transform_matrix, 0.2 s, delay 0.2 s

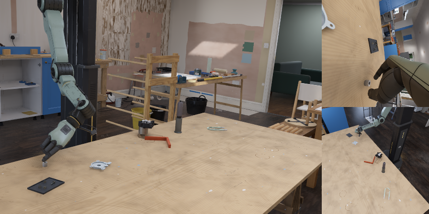R 407 470 45, 35 -50 -79, 82 57 1, 19, tips 19 29 148, 20 82 150, 8 52 89, -13 48 79. Base. Camera 1219 1716 615, -76 -61 -22, -63 77 7
matrix: -0.444 0.825 0.351 0.407 0.654 0.566 -0.503 0.470 -0.613 0.007 -0.790 0.045; gripper: 0.019; thumb: 0.019 0.029 0.148; index: 0.020 0.082 0.150; middle: 0.008 0.052 0.089; ring: -0.013 0.048 0.079
base: 0.000 0.000 0.000

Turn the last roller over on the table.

matrix: -0.438 0.821 0.365 0.406 0.635 0.570 -0.521 0.473 -0.636 0.004 -0.771 0.045; thumb: 0.019 0.030 0.148
